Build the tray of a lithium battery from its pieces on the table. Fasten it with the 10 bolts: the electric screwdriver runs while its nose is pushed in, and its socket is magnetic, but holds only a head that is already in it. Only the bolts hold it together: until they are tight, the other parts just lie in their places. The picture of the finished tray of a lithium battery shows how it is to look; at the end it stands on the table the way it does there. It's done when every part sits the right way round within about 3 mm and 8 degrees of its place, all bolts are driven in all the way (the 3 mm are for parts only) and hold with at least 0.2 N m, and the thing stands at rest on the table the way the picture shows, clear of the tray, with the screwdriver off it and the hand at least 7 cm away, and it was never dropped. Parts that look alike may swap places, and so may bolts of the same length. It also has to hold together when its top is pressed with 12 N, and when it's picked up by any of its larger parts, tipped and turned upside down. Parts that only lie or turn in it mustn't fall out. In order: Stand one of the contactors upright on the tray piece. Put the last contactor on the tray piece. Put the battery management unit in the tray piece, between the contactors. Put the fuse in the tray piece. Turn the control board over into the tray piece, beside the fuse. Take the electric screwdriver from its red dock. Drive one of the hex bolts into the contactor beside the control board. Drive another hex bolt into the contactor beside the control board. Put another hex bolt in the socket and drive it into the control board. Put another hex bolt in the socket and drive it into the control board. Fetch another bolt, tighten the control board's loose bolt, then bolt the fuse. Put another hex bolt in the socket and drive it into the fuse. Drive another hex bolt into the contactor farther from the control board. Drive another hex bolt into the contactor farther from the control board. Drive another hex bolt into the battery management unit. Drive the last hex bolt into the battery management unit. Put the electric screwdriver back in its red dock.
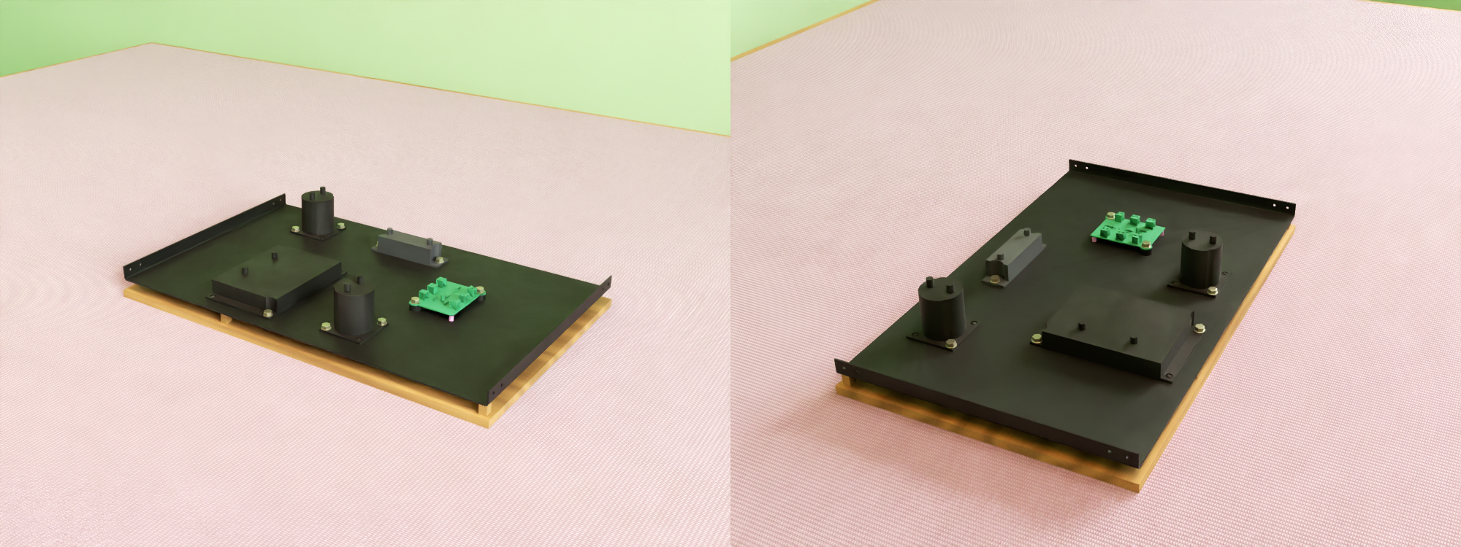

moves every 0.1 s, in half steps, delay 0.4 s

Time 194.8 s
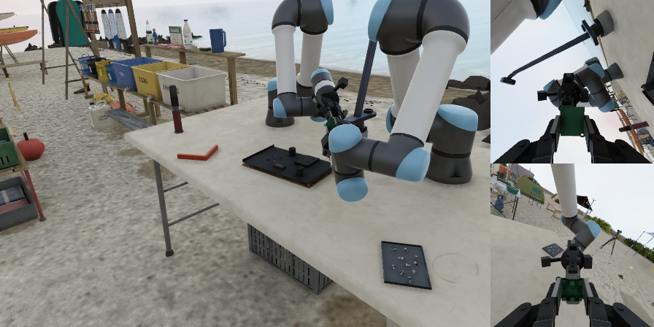C525 R563592524497527404413452490030 L561595518505474597451583525032

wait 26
L499500502500498500518
hold
hold
hold
hold
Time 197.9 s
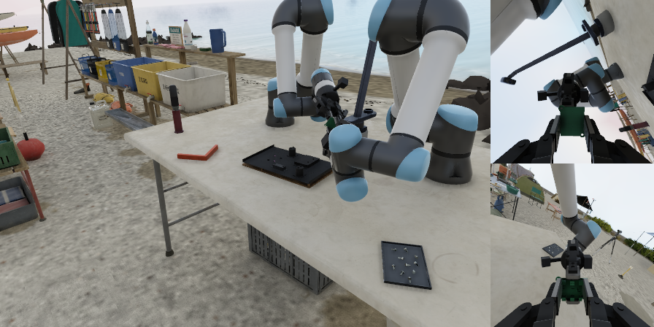C525 R563592524497527404413452490029 L562595518505474597451583525032

hold
hold
L501500498
L501500496
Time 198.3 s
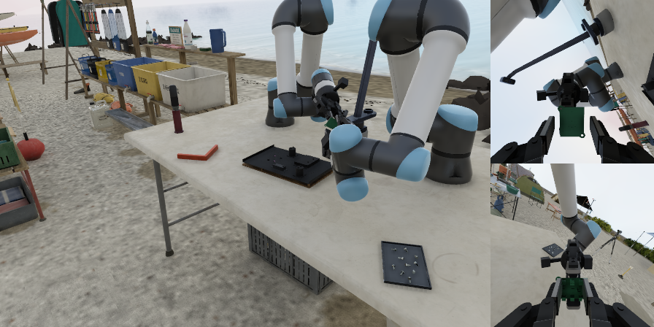C525 R563592523497527404413452490029 L561595518504474597450583524051

L500502487
L499506477
L500510463
L499512452
R499500502501500498500 L502512447
R495502504501500496500 L511512446
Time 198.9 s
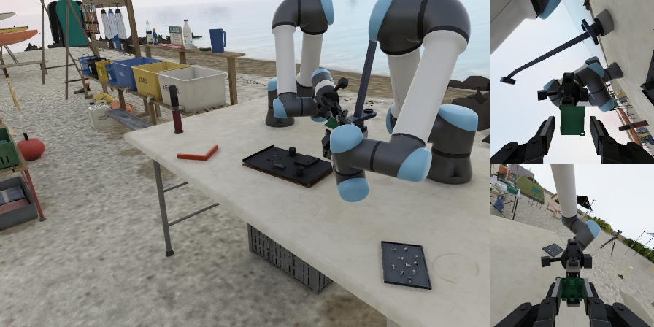C525 R563592523497527404413452490029 L561595517504474597450583524051

R488508509506504485500 L525506463
R482514517514510471500 L541496488
R475518524520516460500 L548490509
R470522530524520451500 L547490517
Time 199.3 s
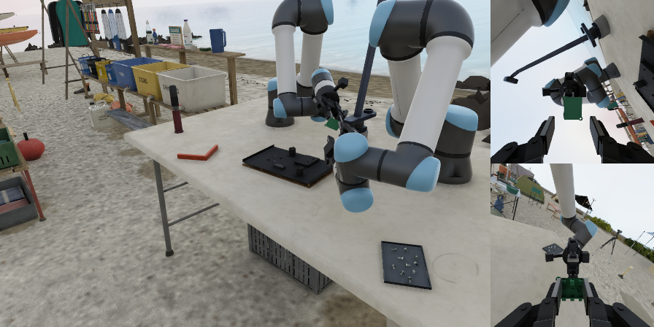C525 R563592524497527404413452490029 L562598507504475597450583524051

R468524533525522446500 L531492515
R467526535525526449500 L512496507
R467526535527528450500
R468524533527530450500 L500500500
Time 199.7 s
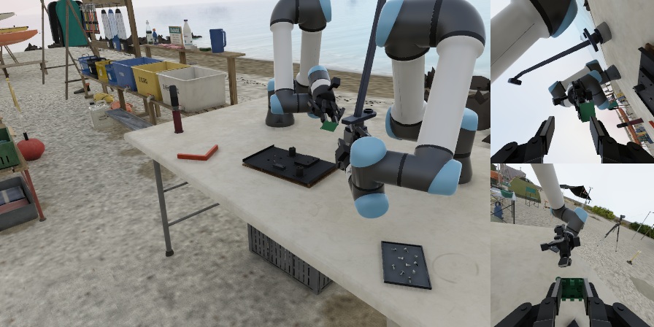C525 R559596528496538407403477494029 L571597503504474597450583524051

R468524533527534453500
R467524535528536456500
R465526537527538457500
R465526534527540460500
